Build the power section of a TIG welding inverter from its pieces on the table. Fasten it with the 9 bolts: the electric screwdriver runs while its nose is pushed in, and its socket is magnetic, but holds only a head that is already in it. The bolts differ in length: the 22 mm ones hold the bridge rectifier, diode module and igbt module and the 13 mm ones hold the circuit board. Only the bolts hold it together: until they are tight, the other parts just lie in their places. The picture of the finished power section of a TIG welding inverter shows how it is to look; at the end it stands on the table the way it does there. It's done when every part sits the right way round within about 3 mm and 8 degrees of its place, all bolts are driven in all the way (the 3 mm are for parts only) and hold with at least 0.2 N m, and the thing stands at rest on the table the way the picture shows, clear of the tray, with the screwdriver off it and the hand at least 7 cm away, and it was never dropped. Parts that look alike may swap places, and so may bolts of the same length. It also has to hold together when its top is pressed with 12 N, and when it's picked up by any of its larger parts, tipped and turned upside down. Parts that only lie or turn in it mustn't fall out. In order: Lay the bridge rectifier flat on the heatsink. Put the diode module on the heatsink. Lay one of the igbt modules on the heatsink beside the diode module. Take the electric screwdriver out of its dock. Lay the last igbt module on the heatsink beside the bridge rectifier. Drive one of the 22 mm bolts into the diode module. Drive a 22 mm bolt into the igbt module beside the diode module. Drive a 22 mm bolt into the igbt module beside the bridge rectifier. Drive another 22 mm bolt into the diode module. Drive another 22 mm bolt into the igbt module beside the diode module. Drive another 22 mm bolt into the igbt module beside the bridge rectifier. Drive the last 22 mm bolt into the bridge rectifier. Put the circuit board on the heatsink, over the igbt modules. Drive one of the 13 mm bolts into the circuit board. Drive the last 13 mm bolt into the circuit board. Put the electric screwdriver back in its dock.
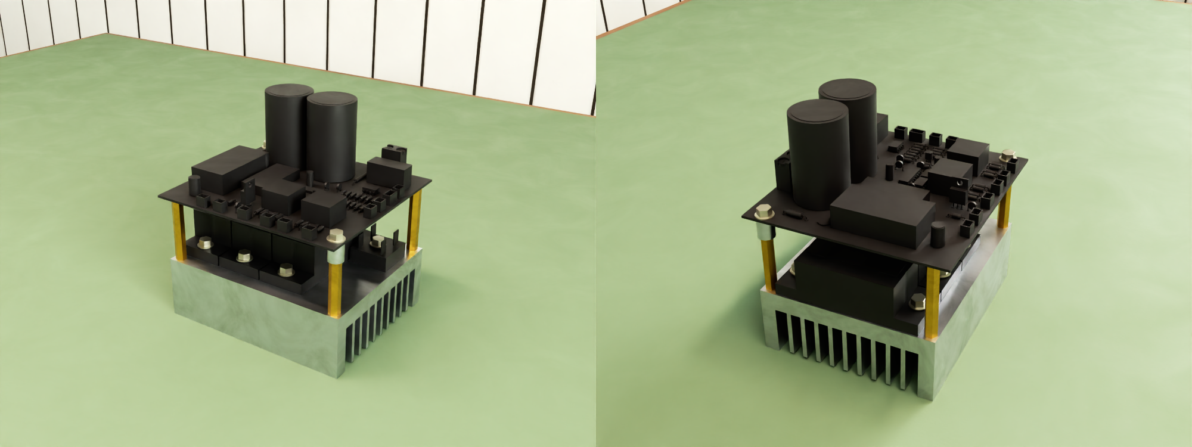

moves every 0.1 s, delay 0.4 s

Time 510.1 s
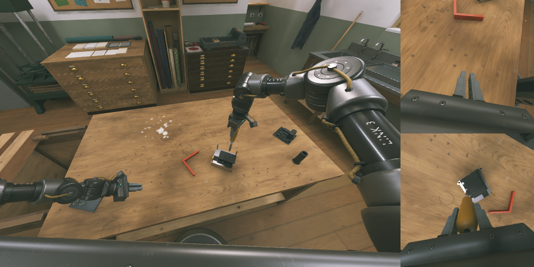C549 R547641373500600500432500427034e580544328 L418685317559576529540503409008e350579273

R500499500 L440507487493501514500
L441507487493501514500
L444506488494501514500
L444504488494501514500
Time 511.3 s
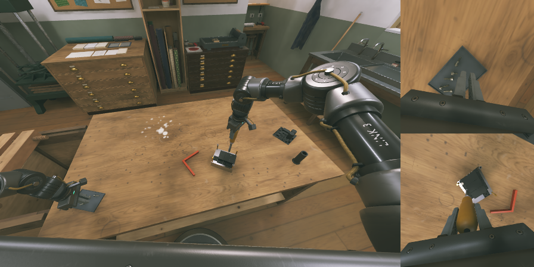C549 R547643373499600501430500428034e581546328 L350691303509600504535501406008e345569266

L500500499500500501500
hold
hold
L500500500
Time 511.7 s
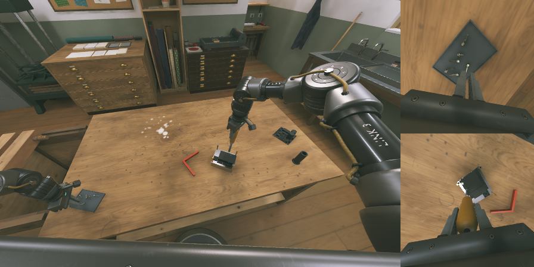C549 R547644373499600501430500428034e581546328 L340692300501600500534500406008e346569267

hold
hold
hold
hold
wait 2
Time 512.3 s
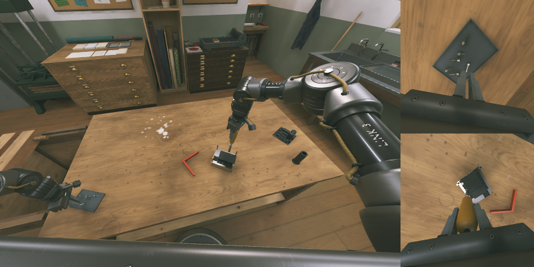C549 R547644373499600501430500428034e581546328 L339692300500600500534500406008e346569267

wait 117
L500500500
R501500500 L500502500
R501502500 L500504500
R501504500 L500505500
R500504501 L500505500
R500503501 L501506500
R499503500 L501506500
R500503499 L500506500
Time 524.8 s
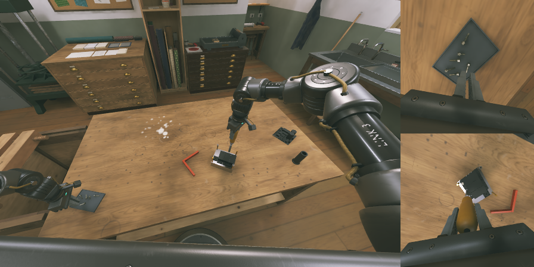C549 R547645373499600501430500428034e581547328 L339693300500600500534500406008e346570268

R500504499 L499506500500501500500
R501505499 L500506499
R500505499 L500506499
R500504499 L500505499
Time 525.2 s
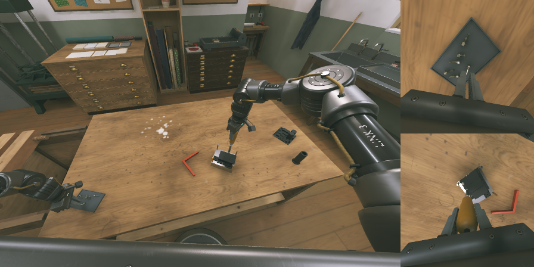C549 R547646373499600501430500428034e580548328 L340696300500600500534500406008e347572269

L500505500
L500505500
L501506501
L501506500
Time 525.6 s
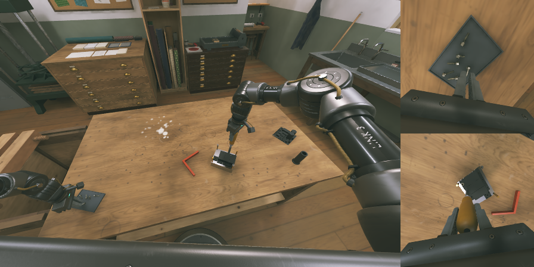C549 R547649373499600501430500428034e580550328 L339698300500600500534500406008e348573271

L500506500
L499504500
L499502500
L500500500
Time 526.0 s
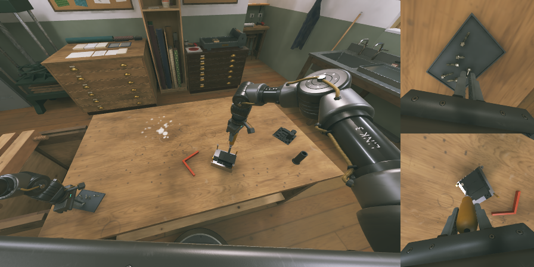C549 R547649373499600501430500428034e580550328 L339700301500600500534500406008e348575272

hold
hold
hold
hold
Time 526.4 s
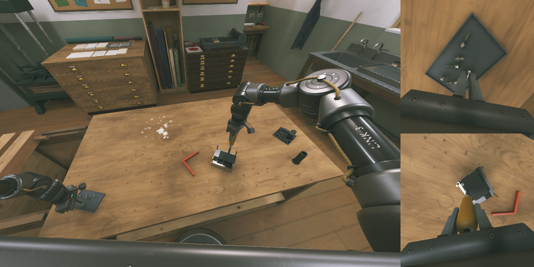C549 R547649373499600501430500428034e580550328 L339702301500600500534500406008e349576273

hold
hold
hold
hold
hold
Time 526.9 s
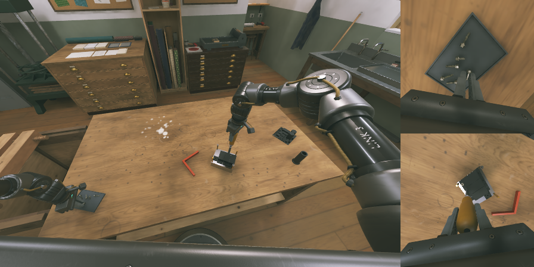C549 R547649373499600501430500428034e580550328 L340702301500600500534500406008e349576273

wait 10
R500500500
R499502500
R499503500 L500501500
R499503500 L500501500500500500492
R499504500
R499504500
R499504500
R499504499
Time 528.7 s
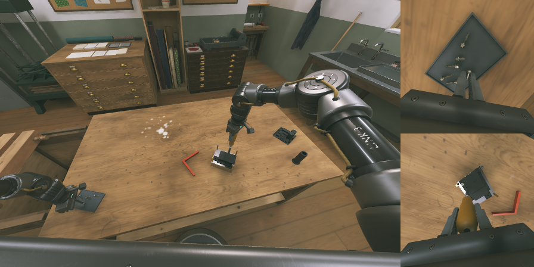C549 R547650373500600501430501428034e579551329 L340702301500600500534500406008e349576273

hold
R500503499
R501503500
hold
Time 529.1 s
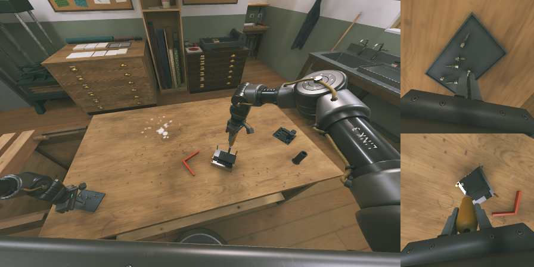C549 R546650373500600501430501428034e579551329 L340702301500600500534500406004e349576273

R501504501 L499498500
L499494500
L499485501
L502478502500500499500
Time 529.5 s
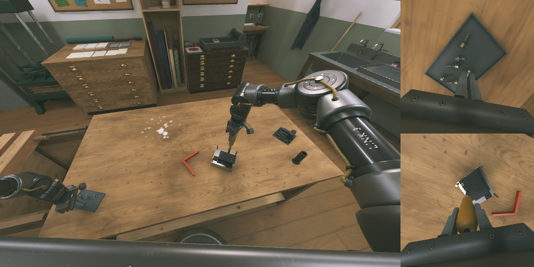C549 R547650373500600501430501428034e579551329 L340702301500600500534500406004e349576273

R500503500 L512475503501500497500
L525477506502499495500
L541484510504499491500
R500504500 L553492513505499488500
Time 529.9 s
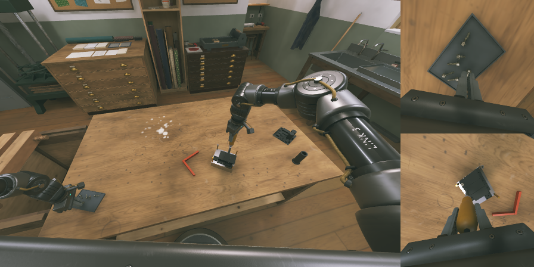C549 R547651373500600501430500428034e579552329 L339698301500600500533500406004e348574272

L559498513506499486500
L560499514506499486500
R500504500 L560497513506499486500
L560493514507499486500
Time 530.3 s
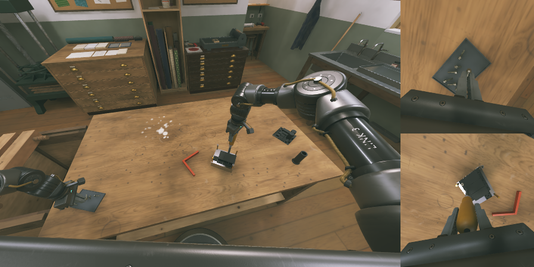C549 R547651374500600501430500428034e579552329 L351690304508600504534501406004e345569267

R501504500 L558492514507499486500e502504505
R501504500 L557493514506499486500
L557495513506499486500
R501505500 L558497512506499486500
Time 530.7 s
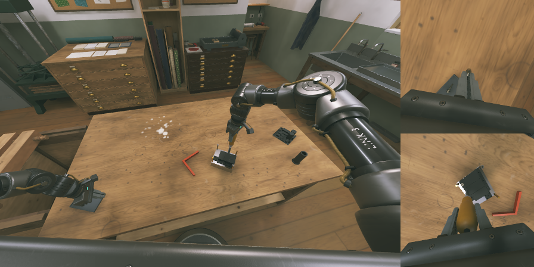C549 R547651374500600501430500428034e579552329 L374689309526596512536502407004e346570267

L559495513506499486500
R500505499 L559493514506499486500
L558494513506499487500
R500505500 L558495511506499487500e513520515
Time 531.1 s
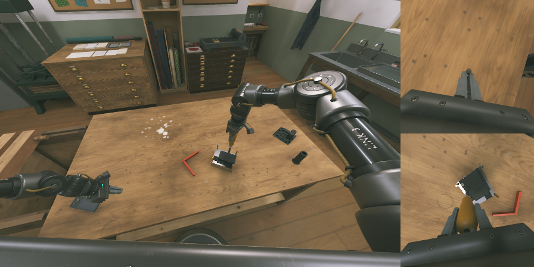C549 R547651374500600501430500428034e579552329 L397687314543588520538503407004e347572270

L558495511506499486500
L556494512506499486500
R500505499 L557494511506499486500
L557493510506499486500
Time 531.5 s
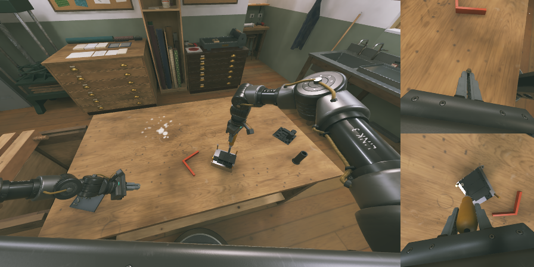C549 R547651373500600501430501428034e579552329 L420684319558577528539503408004e350579274

L557494510506499486500e523530515
R501505500 L557495511506500487500
L559496513505500487500
L559495514505499486500
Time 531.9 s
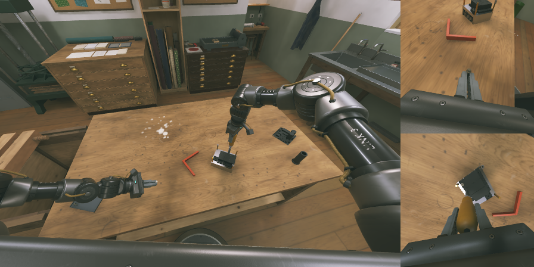C549 R547652373500600501430501428034e579553329 L443683323571562534541503409004e357589280

L558495512506499486500
L555495510506499487500
L555492509506499487500
L554490510505499487500
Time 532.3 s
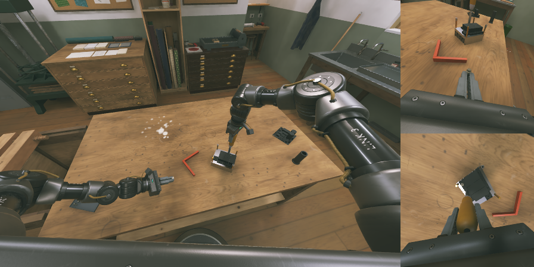C549 R547652373500600501430500428034e579553329 L466680328581545538542502409004e367601286

L547492509504499489500
L535496507503499491500e531518504
L519498504502500495500
L507500502501500498500
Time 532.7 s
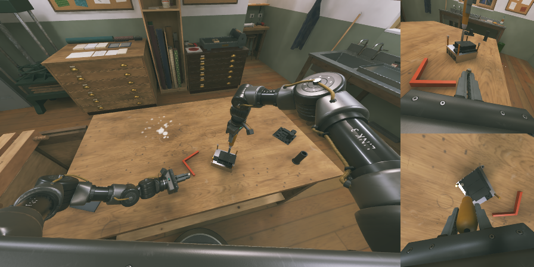C549 R547652373500600501430500428034e579553329 L488677332587526542543501410004e381615289

L501500501
hold
L500500500
hold
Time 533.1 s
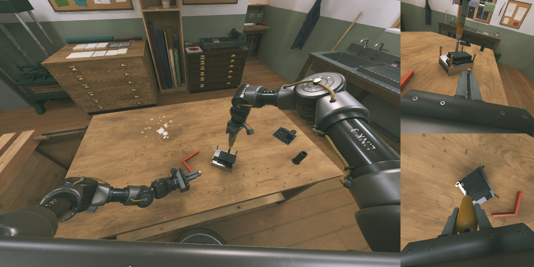C549 R547652373499600501431500428034e579553329 L500676334589515543544500410004e393623290

hold
R500502500
R500500500
R500499500
R500500500
hold
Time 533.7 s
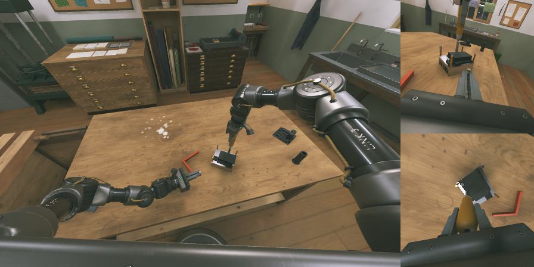C549 R547652373499600501430500428034e579553329 L500676334589515543544500410004e394623290

hold
hold
hold
hold
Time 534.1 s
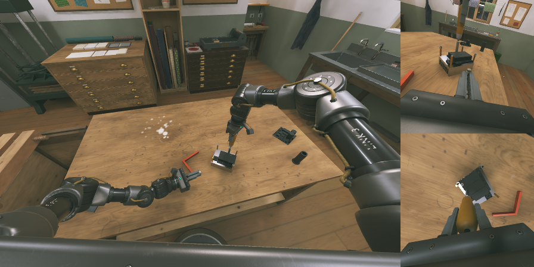C549 R547651373500600501430500428034e579552329 L500676334589515543544500410004e394623290

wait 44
R500500500
R500499500
R500498500
R500496500
R500494500
R500492500
R500492499
R500495499
